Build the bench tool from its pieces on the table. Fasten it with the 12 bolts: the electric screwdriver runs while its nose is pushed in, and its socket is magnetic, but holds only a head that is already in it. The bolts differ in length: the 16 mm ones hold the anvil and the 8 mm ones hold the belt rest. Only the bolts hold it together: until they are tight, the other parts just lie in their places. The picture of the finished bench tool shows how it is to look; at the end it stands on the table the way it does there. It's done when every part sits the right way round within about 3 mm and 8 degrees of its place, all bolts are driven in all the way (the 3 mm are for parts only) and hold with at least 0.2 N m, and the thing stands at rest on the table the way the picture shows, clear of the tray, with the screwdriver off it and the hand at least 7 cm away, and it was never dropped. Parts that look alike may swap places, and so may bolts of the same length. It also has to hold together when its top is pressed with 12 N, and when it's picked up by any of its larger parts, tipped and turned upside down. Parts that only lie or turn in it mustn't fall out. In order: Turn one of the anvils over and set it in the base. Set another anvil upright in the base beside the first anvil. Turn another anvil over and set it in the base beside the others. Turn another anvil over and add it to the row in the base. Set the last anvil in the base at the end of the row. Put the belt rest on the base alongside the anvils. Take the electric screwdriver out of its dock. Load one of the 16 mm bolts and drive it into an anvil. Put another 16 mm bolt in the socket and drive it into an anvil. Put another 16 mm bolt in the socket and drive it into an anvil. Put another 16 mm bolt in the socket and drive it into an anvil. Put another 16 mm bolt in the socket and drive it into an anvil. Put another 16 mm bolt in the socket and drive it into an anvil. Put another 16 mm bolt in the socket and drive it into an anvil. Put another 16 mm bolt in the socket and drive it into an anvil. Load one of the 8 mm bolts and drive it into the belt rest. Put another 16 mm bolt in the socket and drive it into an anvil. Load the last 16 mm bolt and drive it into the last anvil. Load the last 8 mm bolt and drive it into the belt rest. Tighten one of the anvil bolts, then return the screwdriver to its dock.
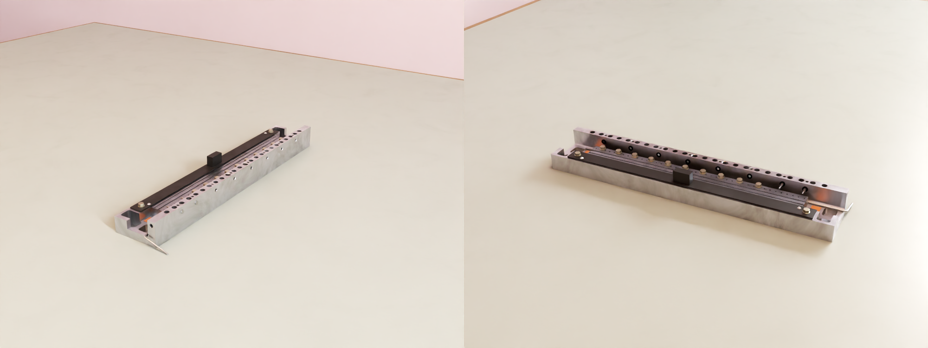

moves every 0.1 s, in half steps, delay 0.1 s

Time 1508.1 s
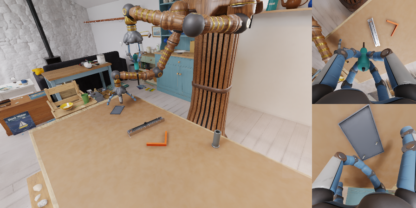C529 R406667571499600508481492598000t500489658i629500669m500503657r371500670e499612615 L462555515499600501582501443029t500523678i525500678m500474677r476500678e547506457

Rt500502499i492500505m500496497r509500505
Ri491500504m500497498r509500504
Rt500502499i493500503m500498498r507500503
Rt500502499i495500502
Rt500500504i523500486m500509506r477500486
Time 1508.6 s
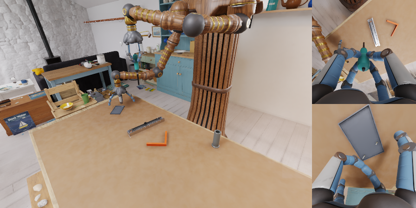C529 R406667571499600508481492598000t500488659i617500676m500503657r383500676e499612615 L462555515499600501582501443029t500523678i525500678m500474677r476500678e547506457

Ri523500486r477500486
Ri520500487r480500487
Ri511500491r489500491
Ri508500494r492500494
hold
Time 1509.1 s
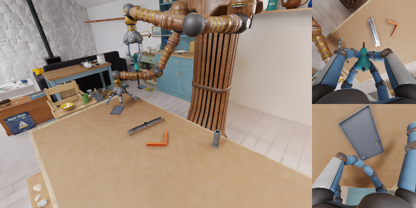C529 R406667571499600508481492598005t500488663i642500660m500512663r358500660e499612615 L462555515499600501582501443029t500523678i525500678m500474677r476500678e547506457

hold
hold
hold
hold
Lr542504469
hold
hold
hold
hold
hold
hold
Lm499540472
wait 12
R502508500
R502526500
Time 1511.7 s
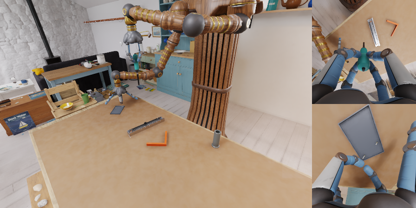C529 R406667571499600508481492598005t500488663i646500657m500512663r354500657e499612615 L462555515499600501582501443029t500523678i525500678m500474677r476500678e547506457

R502536502
R502534502
R504526501 Lt500470480
R506522501
R504518499500502502500
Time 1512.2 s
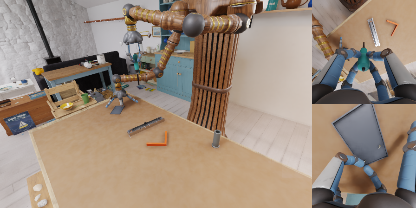C529 R406676572499600508481492598005t500488663i646500657m500512663r354500657e500612614 L462555515499600501582501443029t500523678i525500678m500474677r476500678e547506457

R502512500
R502508502500500500500
R502506502
R502504500 Li458501469
hold
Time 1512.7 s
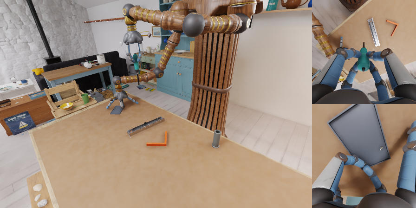C529 R406679572499600509482491598004t500488663i646500657m500511662r354500657e500612614 L462555515499600501582501443029t500523678i525500678m500474677r476500678e547506457

hold
Rt500503500m501499501
Rt500505500m500497501
Rm500497501
Rt500503500m500496501
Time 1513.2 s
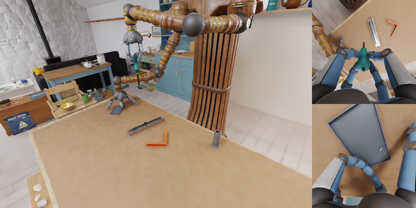C529 R406680572499600509482491598000t500492662i646500657m500509662r354500657e500612614 L462555515499600501582501443029t500523678i525500678m500474677r476500678e547506458

Rt500501499i499500501m500498499r501500501
Rt500502498i495500504m500497497r505500504
Ri493500506r507500506
Ri493500506m500497498r507500506
Ri492500506r508500506
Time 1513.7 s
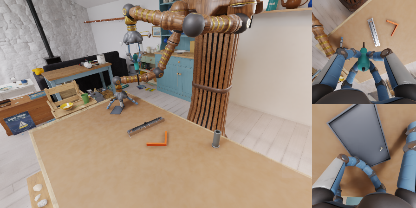C529 R406680572499600509482491598000t500493662i641500662m500508662r359500662e500612613 L462555515499600501582501443029t500523678i525500678m500474677r476500678e547506458

R504498501i494500504
R502496502
R502492502i495500503r505500503
Ri493500505r506500504 Lr543504468
R504494499i493500505r506500503
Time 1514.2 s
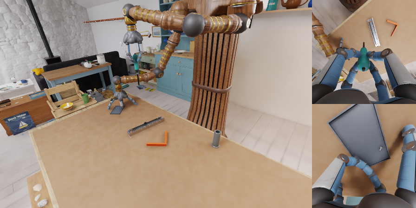C529 R406679572499600509482491598000t500493662i633500668m500508662r368500668e500613614 L462555515499600501582501443029t500523678i525500678m500474677r476500678e547506458

Ri495500503r505500503
Ri497500501
hold
Ri498500501
Rt500501499
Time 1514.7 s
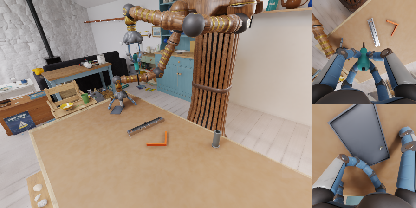C529 R406679572499600509482491598000t500493662i628500670m500508662r372500671e500613614 L462555515499600501582501443029t500523678i525500678m500474677r476500678e547506457

R502494500t500501500i500500501m500499499r499500500
R502492500i502500499r498500499e487494505
R502490502i504500498r496500497
R503486503i505500496r495500496
R502484502i505500496r494500496
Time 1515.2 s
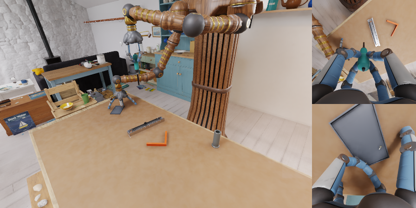C529 R406677572499600509482491598000t500493662i631500669m500508662r370500669e500612615 L462555515499600501582501443029t500523678i525500678m500474677r476500678e547506458

R502484500t500499500i505500496m500499500r494500496
R502484500i505500497
R502482500i504500498r497500498
R502478502i502500498r497500498
R504472501t500501500i501500499
